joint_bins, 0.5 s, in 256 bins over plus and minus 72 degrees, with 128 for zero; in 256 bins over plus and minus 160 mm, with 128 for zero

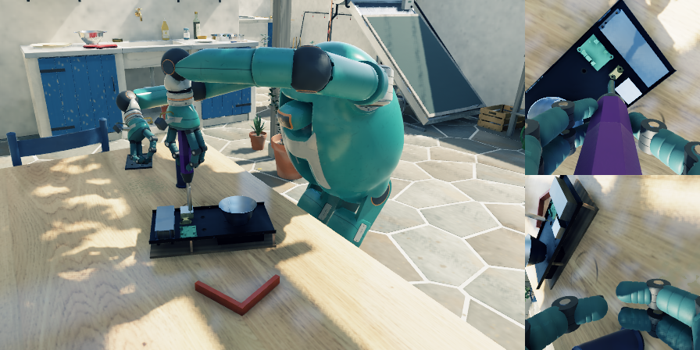R joints 63 62 -35 76 118 -76 80, 554 -211 107, -1 77 -64, 42 -57 -70, 7, tips 0 -12 129, 12 11 131, -12 12 131. L joints 119 51 -86 83 -73 88 -9, 552 112 210, -3 0 -100, 43 -90 -1, 23, tips 0 20 145, 12 -20 146, -12 -20 146. Torso joints 423. Base. Camera 892 1031 590, -48 -78 -39, -86 52 1

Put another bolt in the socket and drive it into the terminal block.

136 144 115 127 109 114 157 14 128 128 128 128 128 128 128 128 128 126 128 127 129 127 126 128 16 128 128 128 128 128 128 128 128 128 128 128 128 128
